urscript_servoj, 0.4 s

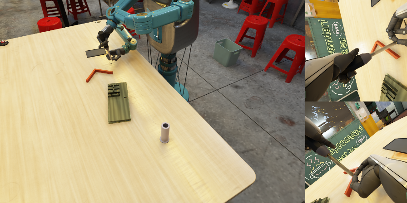R joints 67 15 -118 100 -32 -85 -161, 496 32 59, 62 76 -20, 77 -64 -4, 0, tips 18 39 106, 19 52 108, 7 45 64. L joints 101 15 -99 105 40 -102 40, 544 105 198, 25 73 -64, -88 44 16, 0, tips 67 -96 78, 21 -31 72, 5 -29 60. Torso joints 256. Base. Camera 839 1181 833, -36 -61 -71, -87 50 1
servoj([1.1696, 0.2647, -2.0524, 1.7420, -0.5655, -1.4838, -2.8076]) # right
rq_move(255) # right
set_thumb([0.018, 0.039, 0.106]) # right
set_index([0.019, 0.052, 0.108]) # right
set_middle([0.007, 0.045, 0.064]) # right
servoj([1.7576, 0.2660, -1.7281, 1.8316, 0.7014, -1.7877, 0.7014]) # left
rq_move(255) # left
set_thumb([0.067, -0.096, 0.078]) # left
set_index([0.021, -0.031, 0.072]) # left
set_middle([0.005, -0.029, 0.060]) # left
set_torso([0.256])
set_base([0.000, 0.000, 0.0000])

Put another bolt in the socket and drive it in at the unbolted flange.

servoj([1.1702, 0.2646, -2.0515, 1.7430, -0.5642, -1.4844, -2.8095]) # right
set_thumb([0.019, 0.043, 0.104]) # right
set_index([0.020, 0.049, 0.106]) # right
set_middle([0.007, 0.045, 0.063]) # right
servoj([1.7586, 0.4039, -1.7510, 1.9795, 0.5671, -1.5574, 0.6150]) # left
set_thumb([0.065, -0.096, 0.080]) # left
set_index([0.021, -0.031, 0.065]) # left
set_middle([0.005, -0.035, 0.057]) # left
set_base([0.000, 0.000, 0.0004])
